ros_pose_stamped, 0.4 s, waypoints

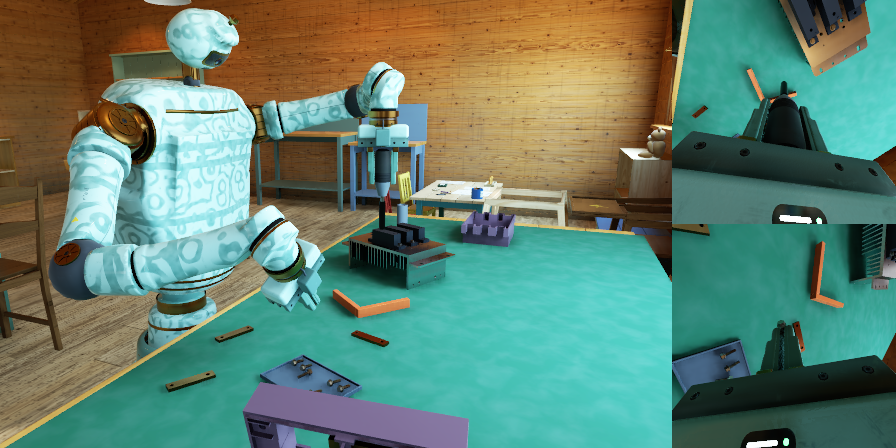R 486 -191 99, -1 65 -76, 24 73 63, 4. L 514 123 283, 0 0 -100, 95 32 0, 37. Base. Camera 880 -937 445, -40 88 -23, 91 41 -1
right_pose: {position: {x: 0.4863, y: -0.1906, z: 0.0992}, orientation: {x: -0.113, y: -0.930, z: -0.346, w: 0.045}}
right_gripper: {position: 0.0035}
left_pose: {position: {x: 0.5139, y: 0.1230, z: 0.2831}, orientation: {x: -0.581, y: -0.814, z: 0.000, w: 0.002}}
left_gripper: {position: 0.0373}
base: {forward: 0.0000, left: 0.0000, turn_left: 0.000}

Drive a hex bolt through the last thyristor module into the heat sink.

right_pose: {position: {x: 0.4891, y: -0.1516, z: 0.1237}, orientation: {x: -0.351, y: -0.808, z: -0.446, w: 0.156}}
right_gripper: {position: 0.0001}
left_pose: {position: {x: 0.4951, y: 0.0376, z: 0.2949}, orientation: {x: -0.643, y: -0.766, z: 0.004, w: 0.001}}
left_gripper: {position: 0.0273}
base: {forward: 0.0000, left: 0.0001, turn_left: 0.000}
